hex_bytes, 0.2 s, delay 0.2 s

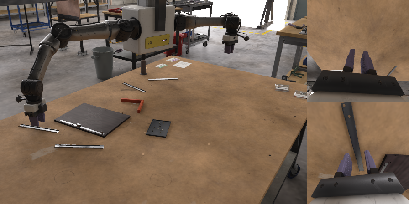R -534 663 1161, -1 100 0, 25 0 97, 36. L 479 457 1719, 1 100 0, -75 0 -66, 20. Base. Camera 705, 1 43 90, 100 -2 0

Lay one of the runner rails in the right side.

80C80584A8008008009E8800800800800800800C9E800800800
